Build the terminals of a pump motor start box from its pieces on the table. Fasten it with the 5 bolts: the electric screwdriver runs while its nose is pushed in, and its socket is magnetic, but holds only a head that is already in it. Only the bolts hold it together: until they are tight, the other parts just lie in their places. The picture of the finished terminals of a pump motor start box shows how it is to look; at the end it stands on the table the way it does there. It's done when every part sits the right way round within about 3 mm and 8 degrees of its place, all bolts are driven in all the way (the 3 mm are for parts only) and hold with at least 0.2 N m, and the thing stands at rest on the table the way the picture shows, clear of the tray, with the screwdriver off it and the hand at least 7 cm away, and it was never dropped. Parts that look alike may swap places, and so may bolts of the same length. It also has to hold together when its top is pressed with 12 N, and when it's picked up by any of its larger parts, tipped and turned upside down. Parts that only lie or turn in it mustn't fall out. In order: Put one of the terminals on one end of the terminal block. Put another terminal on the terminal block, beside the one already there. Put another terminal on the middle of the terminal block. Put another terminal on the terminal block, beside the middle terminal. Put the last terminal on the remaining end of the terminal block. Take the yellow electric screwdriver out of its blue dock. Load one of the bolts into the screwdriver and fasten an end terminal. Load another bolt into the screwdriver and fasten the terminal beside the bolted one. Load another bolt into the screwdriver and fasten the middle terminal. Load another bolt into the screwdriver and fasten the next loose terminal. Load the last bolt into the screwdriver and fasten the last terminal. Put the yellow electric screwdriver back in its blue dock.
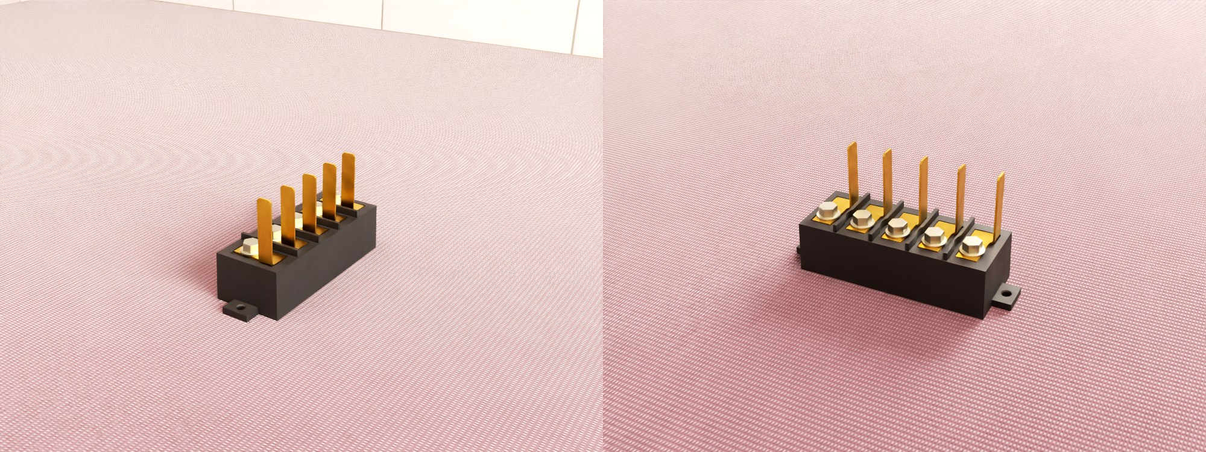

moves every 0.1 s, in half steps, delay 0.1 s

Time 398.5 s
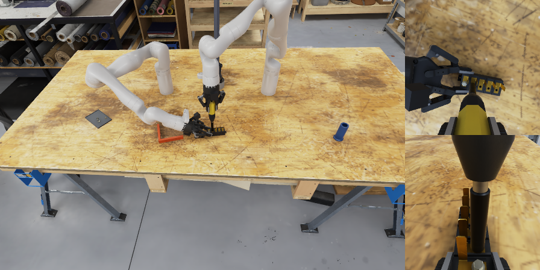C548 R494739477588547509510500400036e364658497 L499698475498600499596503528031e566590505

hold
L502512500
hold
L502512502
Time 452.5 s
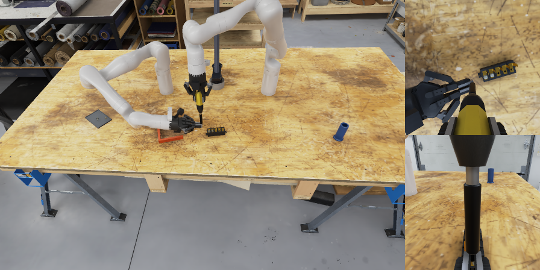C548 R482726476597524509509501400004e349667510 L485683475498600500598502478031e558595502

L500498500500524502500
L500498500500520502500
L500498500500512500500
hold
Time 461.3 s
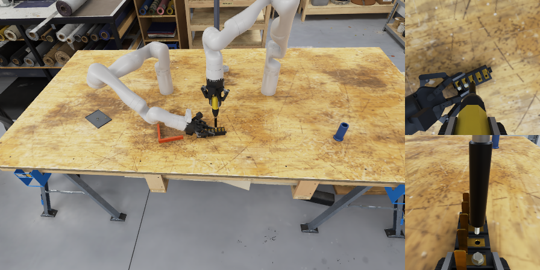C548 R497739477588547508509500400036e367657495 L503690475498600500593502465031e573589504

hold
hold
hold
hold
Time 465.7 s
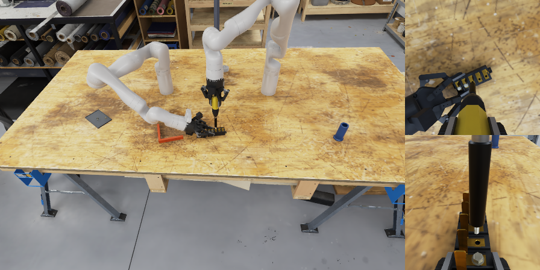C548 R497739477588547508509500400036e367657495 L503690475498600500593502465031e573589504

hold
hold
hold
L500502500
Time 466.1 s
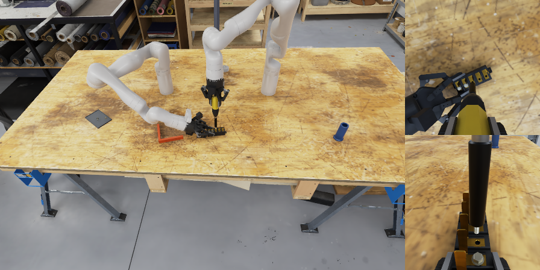C548 R497739477588547508509500400036e367657495 L503690475498600500593502465031e573589504

L500508500
L500514500
L500516498
L500512498
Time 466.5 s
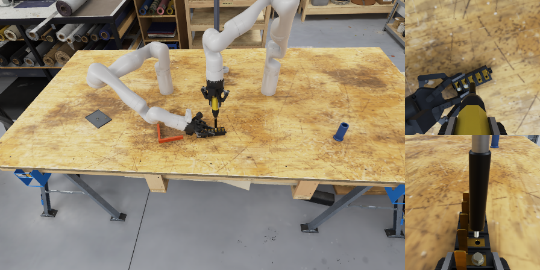C548 R497739477588547508509500400036e367657495 L503693475498600500593502465031e573590503

L500508500
L500506500
L500506500
hold
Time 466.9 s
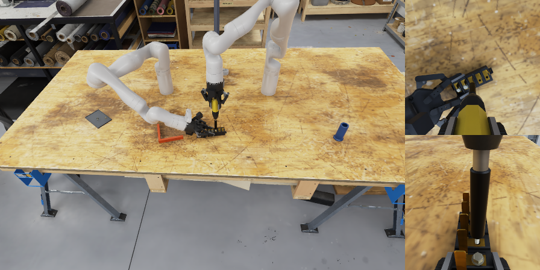C548 R497739477588547508509500400036e367657495 L503695475498600500593502465031e572590503

L500500500
L500500500
hold
hold
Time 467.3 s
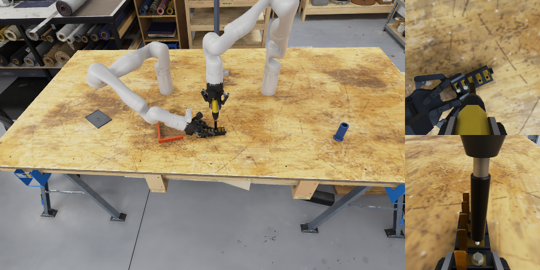C548 R497739477588547508509500400036e367657495 L503695475498600500593502465031e572590502

hold
hold
hold
hold
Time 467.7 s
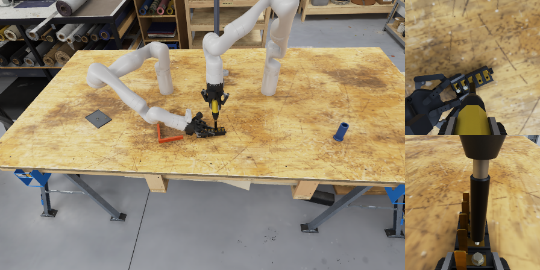C548 R497739477588547508509500400036e367657495 L503696475498600500593502465031e572590502

hold
hold
hold
hold
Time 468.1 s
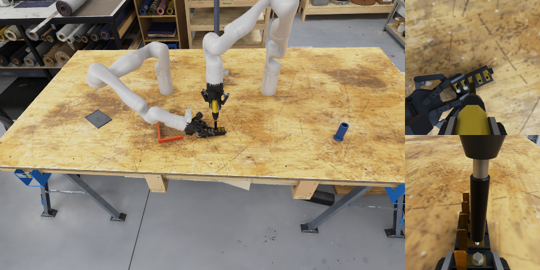C548 R497739477588547508509500400036e367657495 L503696475498600500593502465031e572590503

hold
hold
hold
hold
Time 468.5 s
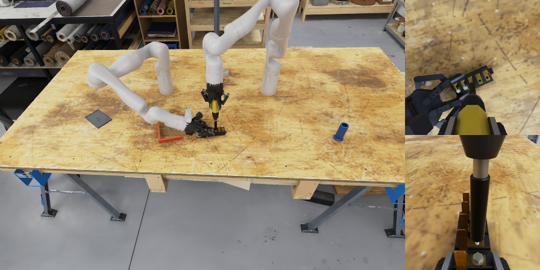C548 R497739477588547508509500400036e367657495 L503696475498600500593502465031e572590503

hold
hold
hold
hold
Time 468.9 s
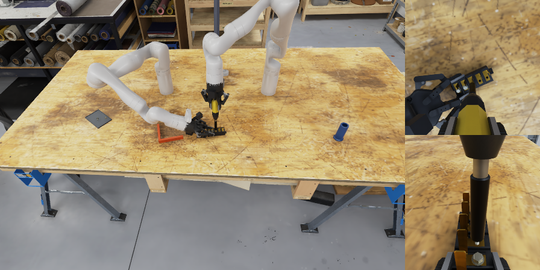C548 R497739477588547508509500400036e367657495 L503696475498600500593502465031e572590503

hold
hold
hold
hold
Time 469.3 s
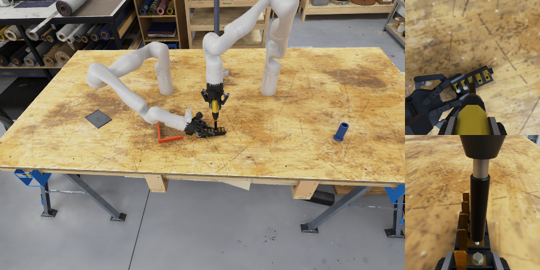C548 R497739477588547508509500400036e367657495 L503696475498600500593502465031e572590503

hold
hold
hold
hold
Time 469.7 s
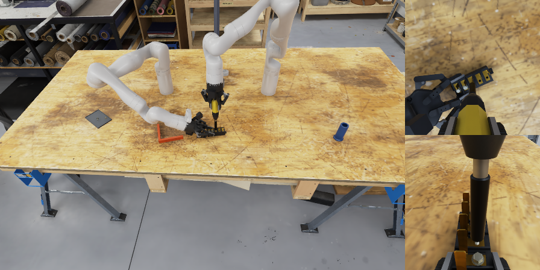C548 R497739477588547508509500400036e367657495 L503696475498600500593502465031e572590503

hold
hold
hold
hold
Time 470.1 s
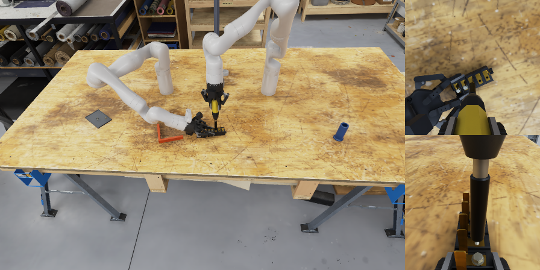C548 R497739477588547508509500400036e367657495 L503696475498600500593502465031e572590503

hold
hold
hold
hold
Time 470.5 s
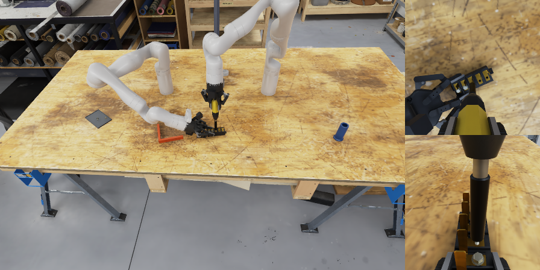C548 R497739477588547508509500400036e367657495 L503696475498600500593502465031e572590503

hold
hold
hold
hold
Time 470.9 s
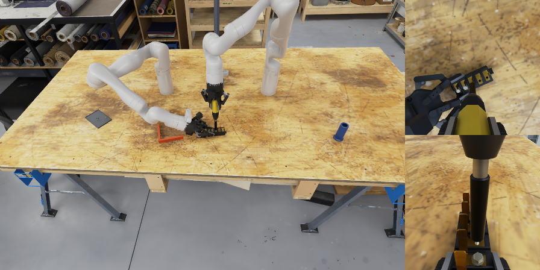C548 R497739477588547508509500400036e367657495 L503696475498600500593502465031e572590503

hold
hold
hold
hold
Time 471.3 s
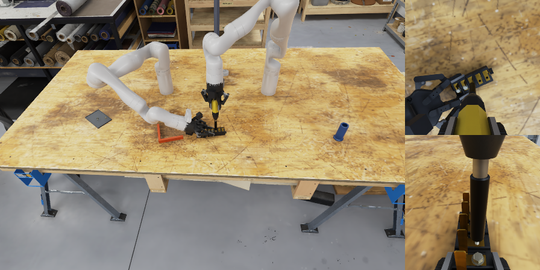C548 R497739477588547508509500400036e367657495 L503696475498600500593502465031e572590503

hold
hold
hold
hold
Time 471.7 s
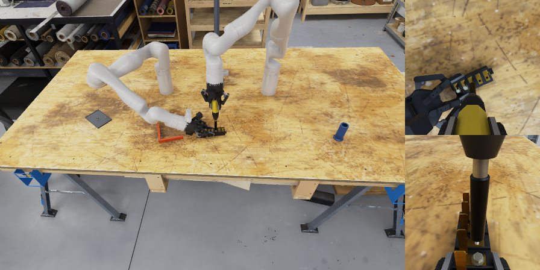C548 R497739477588547508509500400036e367657495 L503696475498600500593502465031e572590503

hold
hold
hold
hold
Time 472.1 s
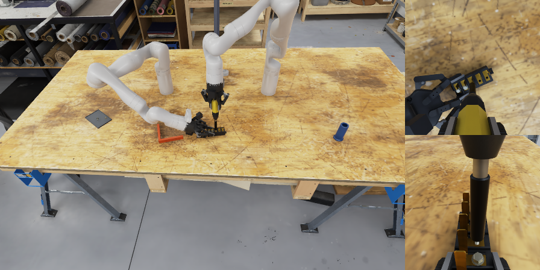C548 R497739477588547508509500400036e367657495 L503696475498600500593502465031e572590503

hold
L500500500
L500504500
L500506500
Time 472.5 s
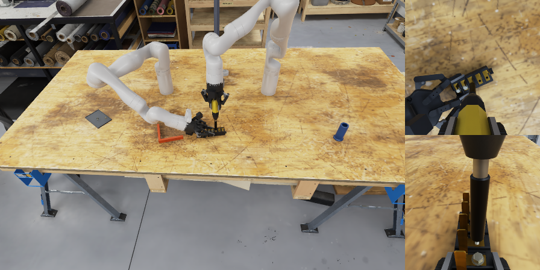C548 R497739477588547508509500400036e367657495 L503696475498600500593502465031e572590502

L500508500
L500506500
L500510500
L502512500
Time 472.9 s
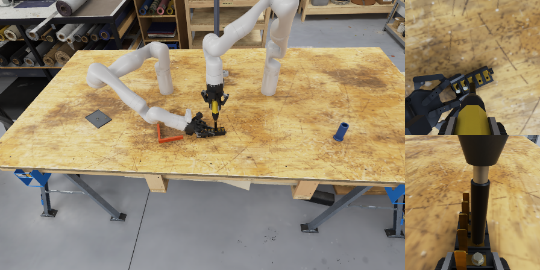C548 R497739477588547508509500400036e367657495 L503697475498600500593502465031e572591502

hold
L502510502
hold
hold
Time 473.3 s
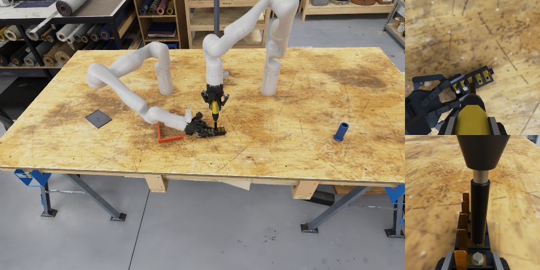C548 R497739477588547508509500400036e367657495 L503697475498600500593502465031e572591502

L502510500
hold
hold
L500510500
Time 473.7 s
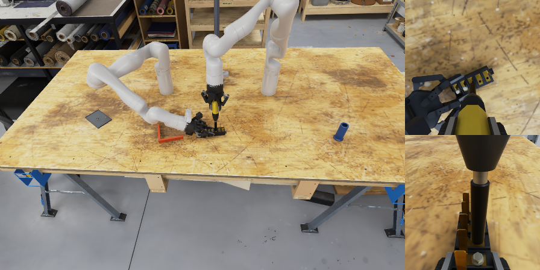C548 R497740477588547508509500400036e367657495 L503697475498600500593502465031e572591502

hold
L500512500
hold
hold
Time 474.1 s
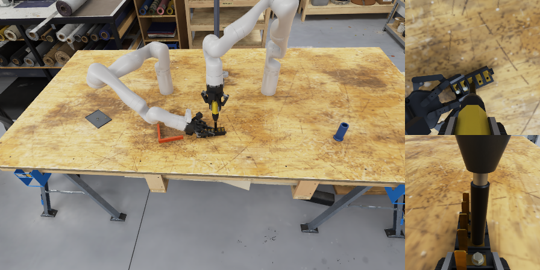C548 R497740477588547508509500400036e367657495 L503698475498600500593502465031e572591502

L502510502
hold
L502510500
hold
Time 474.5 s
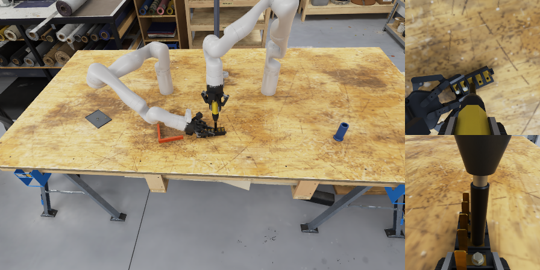C548 R497740477588547508509500400036e367657495 L503698475498600500593502464031e572591502

L502512500
hold
hold
hold
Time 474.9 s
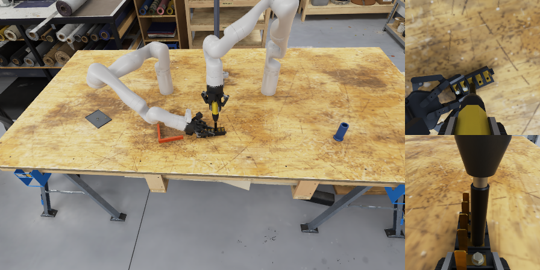C548 R497740477588547508509500400036e367657495 L503698475498600500593502465031e572591502

L502512502
hold
hold
L502510500
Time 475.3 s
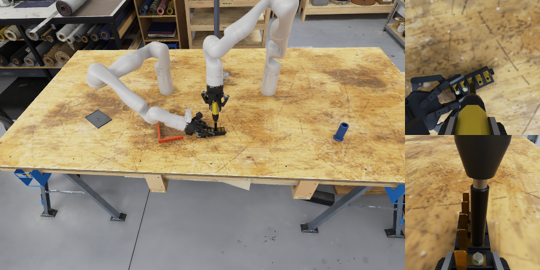C548 R497740477588547508509500400036e367657495 L503698475498600500593502465031e572591502

hold
hold
hold
hold
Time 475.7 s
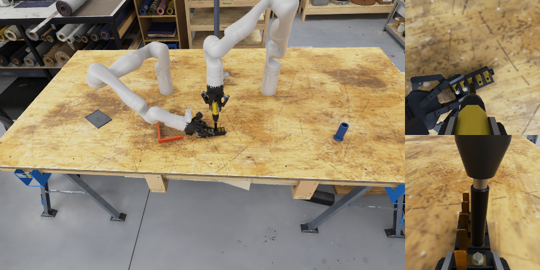C548 R497740477588547508509500400036e367657495 L503699475497600500594502465031e572591502

hold
hold
Le503508488
hold
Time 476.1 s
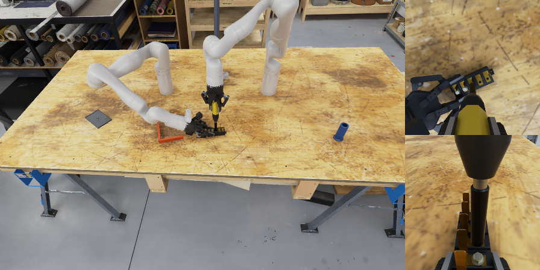C548 R497740477588547508509500400036e367657495 L503699475498600500593502465031e572591501

hold
hold
hold
hold
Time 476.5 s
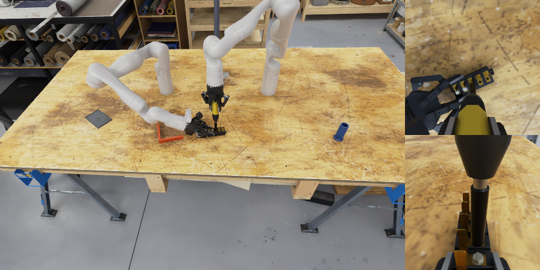C548 R497740477588547508509500400036e367657495 L503699475497600500593502465031e573592501

hold
hold
hold
hold
hold
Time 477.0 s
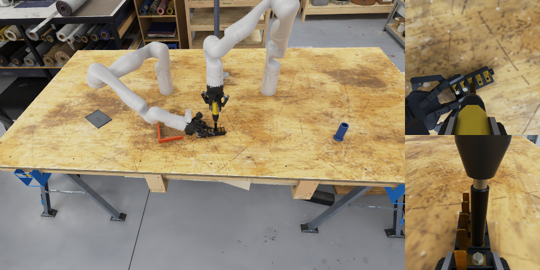C548 R497740477588547508509500400036e367657495 L503699475498600500593502464031e573592501

hold
hold
hold
hold
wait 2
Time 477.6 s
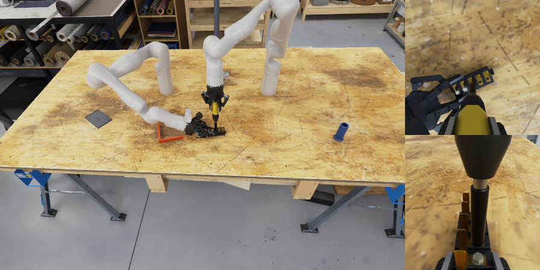C548 R497740477588547508509500400036e367657495 L503699475498600500593502464031e573592501

hold
hold
hold
hold
hold
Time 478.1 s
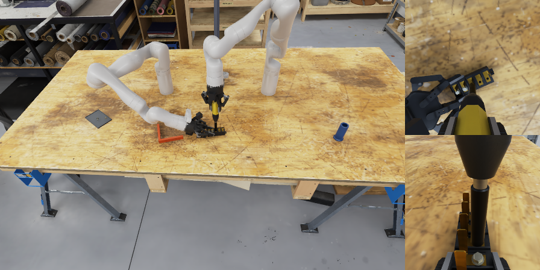C548 R497740477588547508509500400036e367657495 L503699475498600500593502464031e573592501

hold
hold
hold
hold
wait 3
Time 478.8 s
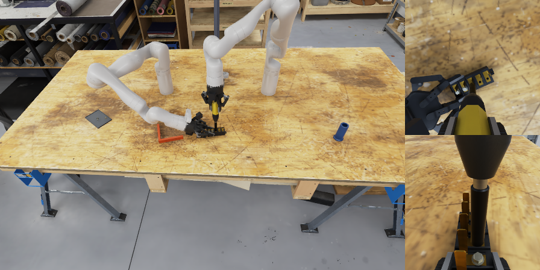C548 R497740477588547508509500400036e367657495 L503699475498600500593502464031e573592501

hold
hold
hold
hold
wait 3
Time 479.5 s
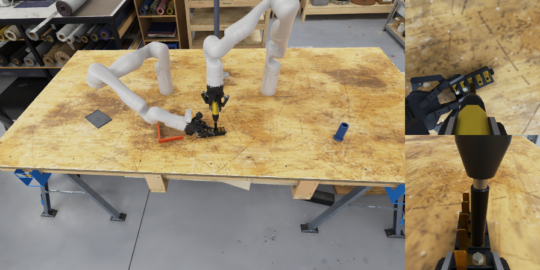C548 R497740477588547508509500400036e367657495 L503699475497600500593502465031e573592501

hold
hold
hold
hold
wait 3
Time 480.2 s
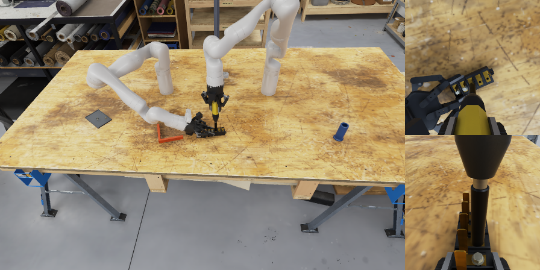C548 R497740477588547508509500400036e367657495 L503699475497600500593502465031e573592501

hold
hold
L500506500
L498502500500500498500
L498498500
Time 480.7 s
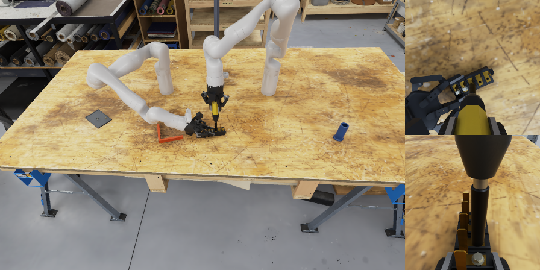C548 R497740477588547508509500400036e367657495 L503698475498600500593502465031e572592501

L498496500
L498494500
L498490500500500498500
L498486500
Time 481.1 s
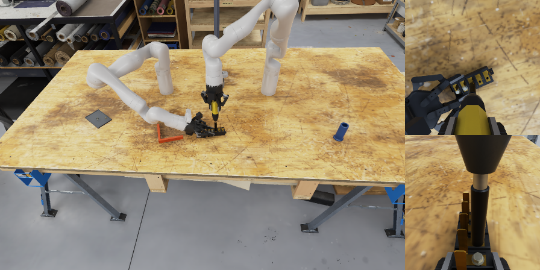C548 R497740477588547508509500400036e367657495 L503698475499600500594501465031e571592501

L498484500
L498488498
L498492500
L500496500
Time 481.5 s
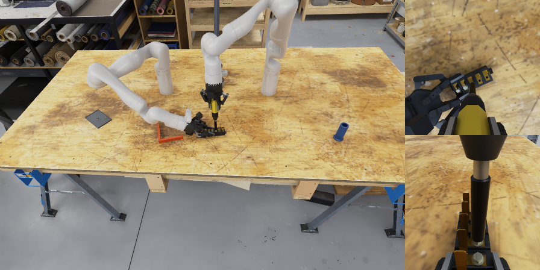C548 R497740477588547508509500400036e367657495 L502695475499600500594501465031e571592501

hold
hold
hold
hold
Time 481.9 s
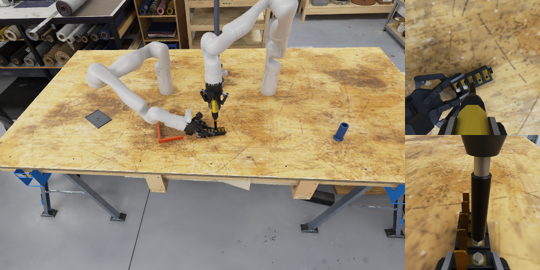C548 R497740477588547508509500400036e367657495 L502695475499600500593501465031e571591501

hold
hold
hold
hold
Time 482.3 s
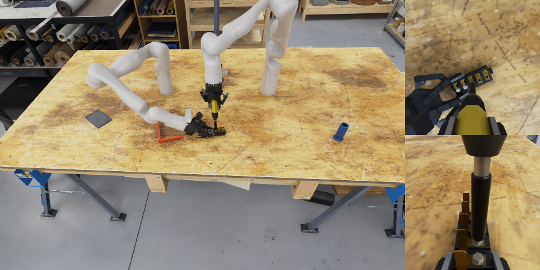C548 R497740477588547508509500400036e367657495 L502695475499600500593501465031e571591501

hold
hold
hold
hold
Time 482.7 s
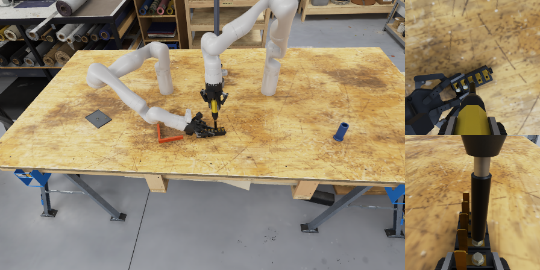C548 R497740477588547508509500400036e367657495 L502695475499600500593501465031e571591501

hold
hold
hold
hold
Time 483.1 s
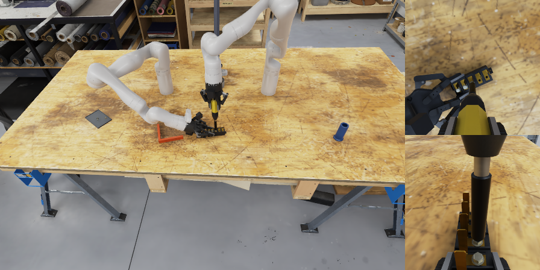C548 R497740477588547508509500400036e367657495 L502695475499600500593501465031e571591501

hold
hold
hold
hold
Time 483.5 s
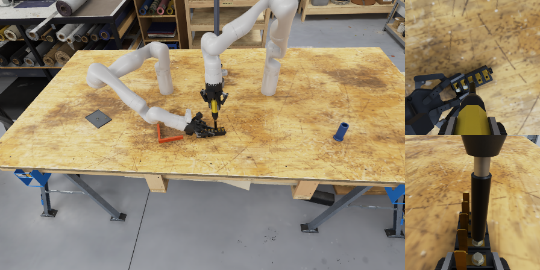C548 R497740477588547508509500400036e367657495 L502695475499600500593501465031e571591501

hold
hold
hold
hold
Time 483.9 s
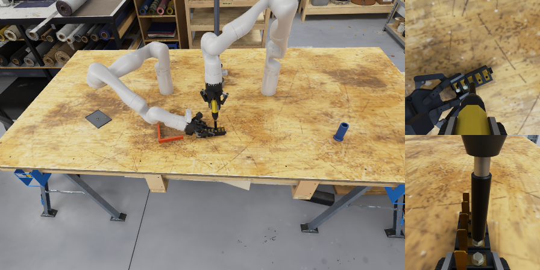C548 R497740477588547508509500400036e367657495 L502695475499600500593501465031e571591501

hold
hold
hold
hold
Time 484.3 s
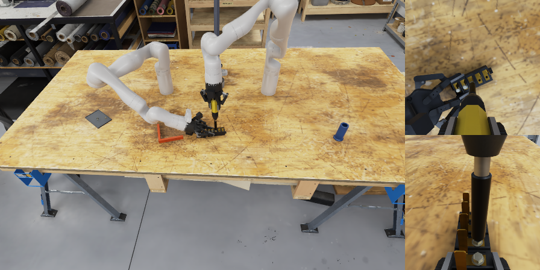C548 R497740477588547508509500400036e367657495 L502695475499600500593501465031e571591501

hold
hold
hold
hold
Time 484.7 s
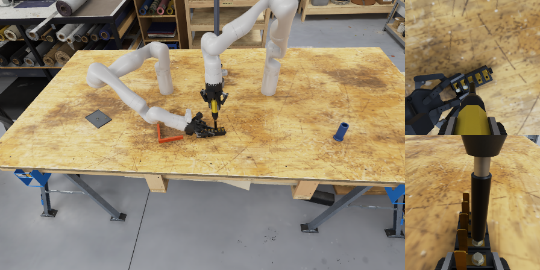C548 R497740477588547508509500400036e367657495 L502695475499600500593501465031e571591501

hold
hold
hold
hold
